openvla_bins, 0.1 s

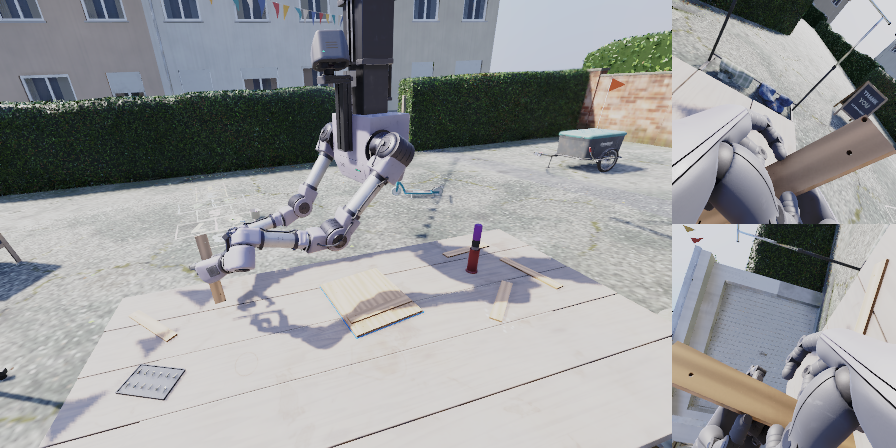R -437 150 1076, 33 6 -94, -86 42 -27, 30, tips 15 16 109, 24 78 110, 5 44 74, -11 40 66, -27 38 59. L -440 132 1058, -34 -2 94, 85 -43 30, 19, tips 15 -24 109, 23 -70 109, 5 -45 63, -12 -43 55, -28 -40 51. Base. Camera 734, -5 -91 -41

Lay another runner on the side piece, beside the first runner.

128 128 126 127 128 128 81 128 128 128 128 128 128 128 128 128 128 128 128 128 128 128 128 128 128 128 128 128 10 128 128 128 128 128 128 128 128 128 128 128 128 128 128 128 128 128 128
